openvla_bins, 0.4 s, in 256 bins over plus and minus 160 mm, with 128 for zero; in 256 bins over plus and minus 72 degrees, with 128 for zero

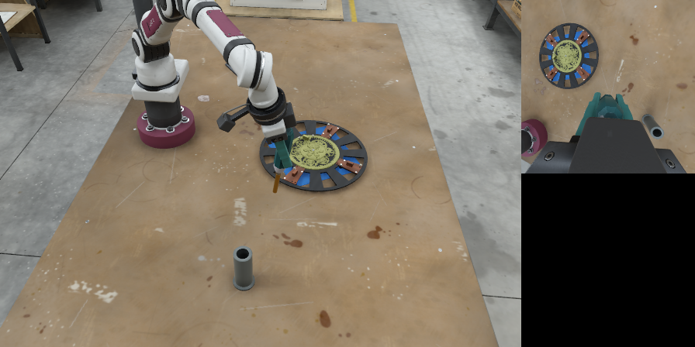R 51 -38 868, 25 52 81, 14 81 -57, 28. Camera 1563, 0 -72 -69

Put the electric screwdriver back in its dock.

93 163 69 115 157 157 1
